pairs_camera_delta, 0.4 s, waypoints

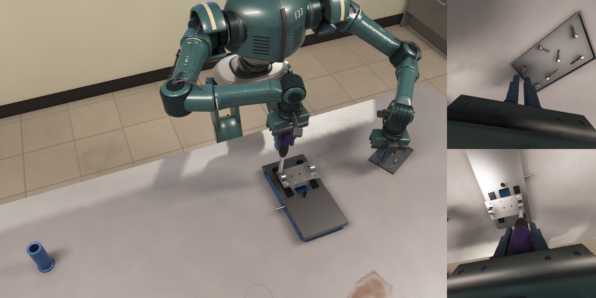R 181 -17 1205, 1 66 75, -93 28 -23, 35. L 535 33 1377, 0 66 75, 100 5 -4, 11. Base. Camera 1091, 0 -66 -75

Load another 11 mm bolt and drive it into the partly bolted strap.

R: position x=+0 y=+3 z=+4 rotation rx=+0.3 ry=+0.1 rz=+0.3 grip=-35 | L: position x=+1 y=+0 z=+1 rotation rx=+0.3 ry=-0.2 rz=+0.3 | base forward=+0 left=+0 turn_left=+0.0
